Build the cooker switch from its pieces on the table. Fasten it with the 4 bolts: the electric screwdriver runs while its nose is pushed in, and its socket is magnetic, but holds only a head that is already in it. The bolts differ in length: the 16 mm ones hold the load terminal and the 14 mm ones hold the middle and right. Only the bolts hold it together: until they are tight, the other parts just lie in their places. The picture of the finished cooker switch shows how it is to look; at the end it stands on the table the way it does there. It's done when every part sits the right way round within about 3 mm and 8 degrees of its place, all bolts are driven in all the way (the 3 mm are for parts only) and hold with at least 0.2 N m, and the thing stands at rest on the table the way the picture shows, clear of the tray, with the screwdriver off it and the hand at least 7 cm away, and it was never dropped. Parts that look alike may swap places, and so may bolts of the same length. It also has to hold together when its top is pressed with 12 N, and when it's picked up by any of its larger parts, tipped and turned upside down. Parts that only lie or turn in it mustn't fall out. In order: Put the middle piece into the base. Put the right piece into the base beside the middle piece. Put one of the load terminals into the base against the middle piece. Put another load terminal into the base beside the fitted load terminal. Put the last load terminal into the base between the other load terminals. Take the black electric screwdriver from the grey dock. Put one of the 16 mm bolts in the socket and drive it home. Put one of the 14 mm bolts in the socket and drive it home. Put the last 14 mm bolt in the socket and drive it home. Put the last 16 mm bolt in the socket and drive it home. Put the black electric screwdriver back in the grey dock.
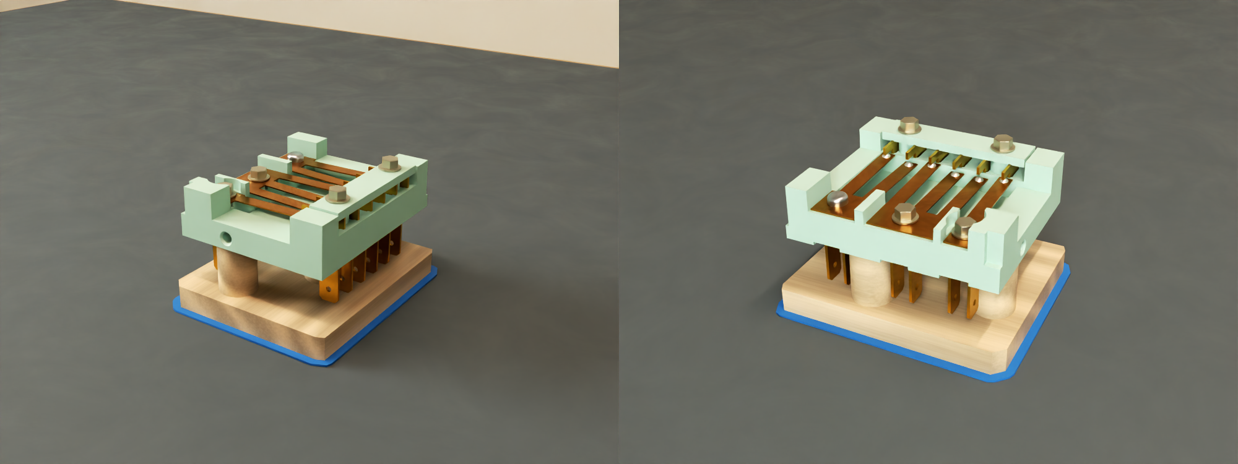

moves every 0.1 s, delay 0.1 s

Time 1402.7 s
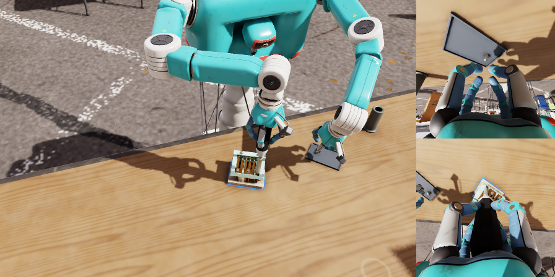C547 R541679422501600499406501535027t500480623i521500623m500520622r481500623e474632451 L596715452495591541438529427019t500516623i516500623m500484623r483500623e621644496

Rt501523487i466502477m505468479r531502479
Rt501523487i466502477m505468479r531502480
Rt501523487i465502476m505468479r531502479
Rt501523487i465502476m505468479r531502479
Rt501523487i466502477m505468479r531502480
Rt501523487i466502477m505468479r531502479
Rt501523487i466502477m505468479r531502480
Rt501523487i465502476m505468479r531502479
Rt501523487i465502476m505468479r531502479
Rt501523487i466502477m505468479r531502480
Rt501523487i466502477m505468479r531502479
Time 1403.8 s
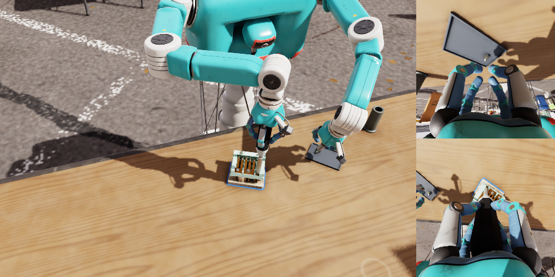C547 R541679422501600499407501536027t500480623i521500623m500520622r481500623e474632451 L596715452495591541438529427019t500516623i516500623m500484623r483500623e621644496

Rt501523487i466502477m505468479r531502480
Rt501523487i465502476m505468479r531502479
Rt501523487i465502476m505468479r531502479
Rt501523487i466502477m505468479r531502480
Rt501523487i466502477m505468479r531502479
Rt501523487i466502477m505468479r531502480
Rt501523487i465502476m505468479r531502479
Rt501523487i465502476m505468479r531502479
Rt501522487i466502477m505468479r531502480
Rt501522487i466502477m505468479r531502479
Rt501523487i466502477m505468479r531502480
Rt501523487i465502476m505468479r531502479
Rt501523487i465502476m505468479r531502479
Rt501522487i466502477m505468479r531502480
Rt501522487i466502477m505468479r531502479
Rt501522487i466502477m505468479r531502480
Rt501523487i465502476m505468479r531502479
Rt501523487i465502476m505468479r531502479
Rt501522487i466502477m505468479r531502480
Rt501522487i466502477m505468479r531502479
Rt501522487i466502477m505468479r531502480
Rt501522487i465502476m505468479r531502479
Rt501522487i465502476m505468479r531502479
Rt501522487i466502477m505468479r531502480
Rt501522487i466502477m505468479r531502479
Rt501522487i466502477m505468479r531502480
Rt501522487i465502476m505468479r531502479
Rt501522487i465502476m505468479r531502479
Rt501522487i466502477m505468479r531502480
Rt501522487i466502477m505468479r531502479
Rt501522487i466502477m505468479r531502480
Rt501522487i465502476m505468479r531502479
Rt501522487i465502476m505468479r531502479
Rt501522487i466502477m505468479r531502479
Rt501522487i466502477m505468479r531502479
Rt501522487i466502477m505468479r531502480
Rt501522487i465502476m505468479r531502479
Rt501522487i465502476m505468479r531502479
Rt501522487i466502477m505468479r531502479
Rt501522487i466502477m505468479r531502479
Rt501522487i466502477m505468479r531502479
Rt501522487i465502476m505468479r531502479
Rt501522487i465502476m505468479r531502479
Rt501522487i466502477m505468479r531502479
Rt501522487i466502477m505468479r531502479
Rt501522487i466502477m505468479r531502479
Rt501522487i465502476m505468479r531502479
Rt501522487i465502476m505468479r531502479 L500501502500502500500
Rt501522487i466502477m505468479r531502479 L499504504499506500500
Rt501522487i466502477m505468479r531502479 L499509507499511500500e498500500
Rt501522487i466502477m505468479r531502479 L500515510500516500500
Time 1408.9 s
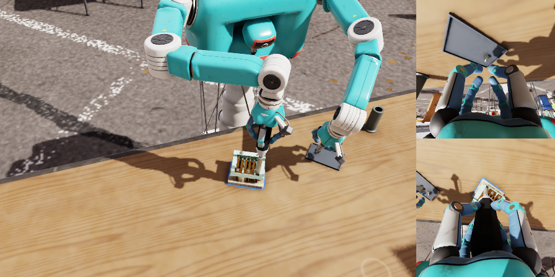C547 R541679422501600499407501536027t500480623i521500623m500520622r481500623e474632451 L596717453497591541435529430019t500516623i516500623m500484623r483500623e621644496

Rt501522487i465502476m505468479r531502479 L499517511500516500500
Rt501522487i465502476m505468479r531502479 L499516510500511500500
Rt501522487i466502477m505468479r531502479 L501511507500505500500
Rt501522487i466502477m505468479r531502479 L500507506500502500500
Rt501522487i466502477m505468479r531502479 L500503504
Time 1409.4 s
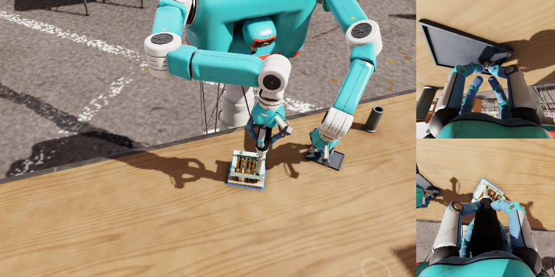C547 R541679422501600499407501535027t500480623i521500623m500520622r481500623e474631451 L596725458506591540421529446019t500516623i516500623m500484623r483500623e621647497

Rt501522487i465502476m505468479r531502479
Rt501522487i465502476m505468479r531502479 L500499501
Rt501522488i466502477m505468479r531502480 L500500501
Rt501522487i466502477m505468479r531502479 Lt500495500i495500500m500505500r504500500
Rt501522487i466502477m505468479r531503479 L499501500
Rt501522487i465502476m505468479r531503479 L499501499t500496500i495500500m500505500r504500500
Rt501522487i465502476m505468478r531503479 L499501499t500496500i495500500m500505500r505500500
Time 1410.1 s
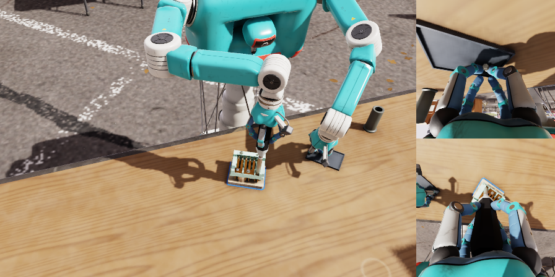C547 R541679422501600499407501535027t500480623i521500623m500520622r481500623e474631451 L596727458506591540421529446012t500511623i513500623m500486623r485500623e621648497

Rt501522488i466502477m505468479r531503480 L500502500t500496500i498500500m500505500r505500500
Rt501522487i466502477m505468479r531503479 L500502500i501500500m500505500r505500500
Rt501522487i466502477m505468479r531503479 Lt500496501m500506500r505500500
Rt501522487i465502476m505468479r531503479 L500502501m500506500r505500500
Rt501522487i465502476m505468478r531503479 Lt500496500r506500499
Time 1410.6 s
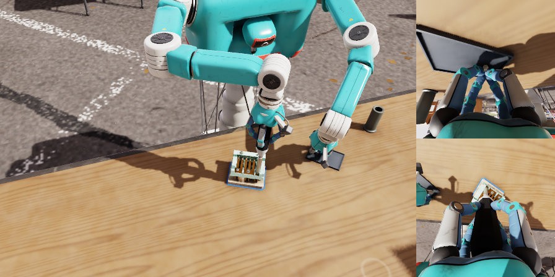C547 R541679423501600499407501536027t500480623i521500623m500520622r481500623e474631451 L596727457506591540421529446001t500507623i510500623m500492624r491500624e620649497

Rt501522488i466502477m505468479r531503480 Lt500496498i494500498m500508496r508500496
Rt501522487i466502477m505468479r531503479 L501501502t500494496i491500496m500511493r512500493
Rt501522487i466502477m505468479r531503479 L500499502t500493496i490500496m500512493r512500493
Rt501522487i465502476m505468479r531503479 L500496502t500492496i490500495m500513493r513500493
Rt501522487i465502476m505468478r531503479 L499492502t500491495i489500495m500514492r514500492
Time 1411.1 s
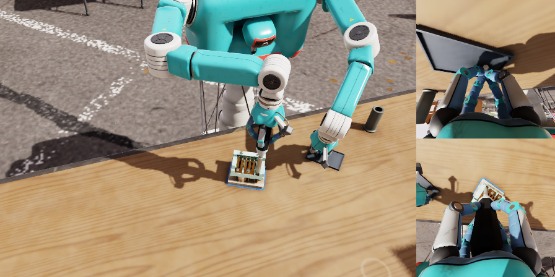C547 R541679422501600499407501536027t500480623i521500623m500520622r481500623e474631451 L596727457506591540421529446000t500505623i509500622m500495624r492500624e620648497

Rt501522488i466502477m505468479r531503480 L499488501t500491495i488500494m500515491r515500492
Rt501522487i466502477m505468479r531503479 L500484500t500490494i486500492m500516489r517500490
Rt501522487i466502477m505468479r531503479 L500486500t500489493i485500491m500517488r518500489
Rt501522487i465502476m505468478r531503479 L499492500t500488493i484500490m500519488r519500488
Rt501522487i465502476m505468478r531503479 Lt500487492i483500489m500520487r520500487
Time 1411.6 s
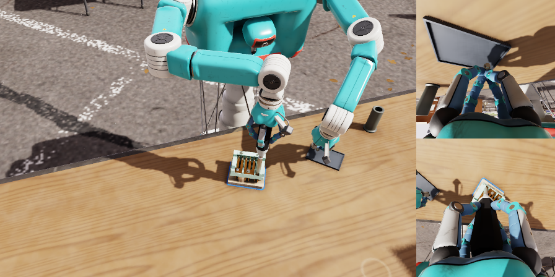C547 R541679422501600499407501535027t500480623i521500623m500520622r481500623e474631451 L596722457506591540421529446000t500504623i509500623m500495624r492500624e621645497

Rt501522488i466502477m505468479r531503480 Li482500488m500521486r521500486
Rt501522487i466502477m505468479r531503479 Lt500486491i481500487m500522485r522500485
Rt501522487i466502477m505468479r531503479 Lt500485490i480500486m500523483r523500484
Rt501522487i465502476m505468479r531503479 Lt500484489i479500485m500524482r524500483
Rt501522487i465502476m505468479r531503479 Li478500484m500525481r525500482
Rt501522488i466502477m505468479r531503480 Lt500483488i476500483m500526480r526500481
